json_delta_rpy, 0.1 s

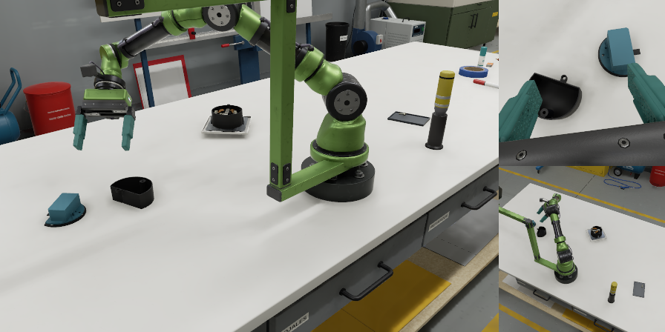R 315 423 889, -52 48 -71, 67 74 2, 94. Camera -573 751 1269, 69 -58 -44, -65 -76 -2

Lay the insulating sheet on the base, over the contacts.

{"arm": {"position": {"x": 2.5, "y": 17.6, "z": -10.6}, "rotation": {"roll": -0.9, "pitch": -0.8, "yaw": 0.2}}}
